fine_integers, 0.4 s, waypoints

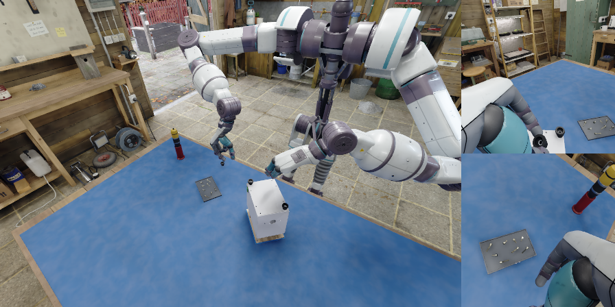R 433 -271 165, 1 47 -88, 17 -87 -46, 19, tips 21 31 153, 23 85 155, 9 55 92. L 507 10 277, -11 -46 -88, -92 39 -9, 7, tips 22 -38 153, 24 -76 155, 9 -56 78. Base. Camera 1039 244 843, -60 -49 -64, -60 80 -5
43280,-27112,16497,-26418,-2279,-642,1865,2124,3097,15316,2292,8532,15455,873,5471,9249,50688,958,27716,14925,-23082,4699,736,2162,-3815,15281,2366,-7593,15453,906,-5588,7846,0,0,0

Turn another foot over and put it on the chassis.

38979,-33433,11581,-29461,-2509,-274,1862,2092,3023,15315,2291,8432,15452,870,5497,9255,48628,-127,26035,15315,-25249,1602,0,2324,-4858,15001,2547,-6604,15181,906,-5593,7841,-4,2,4
